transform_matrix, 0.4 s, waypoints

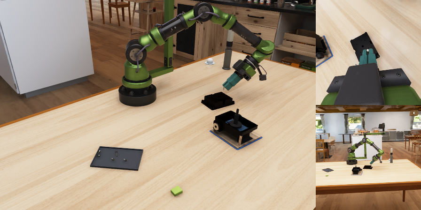R 278 279 70, -35 -61 -71, -85 53 -3, 6. Camera 875 -647 553, -66 58 -48, 66 75 0
matrix: -0.394 -0.849 -0.350 0.278 -0.597 0.527 -0.605 0.279 0.699 -0.030 -0.715 0.070; gripper: 0.006

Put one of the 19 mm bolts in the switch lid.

matrix: -0.374 -0.849 -0.373 0.260 -0.554 0.527 -0.645 0.307 0.744 -0.035 -0.668 0.037; gripper: 0.004
